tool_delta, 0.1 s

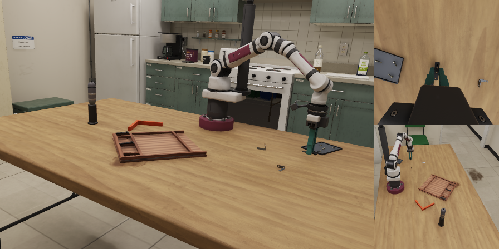R 471 366 1065, 0 100 1, -64 0 -77, 11. Camera 406, 1 26 96, 100 -5 0

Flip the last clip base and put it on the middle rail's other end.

R477536478501498496491
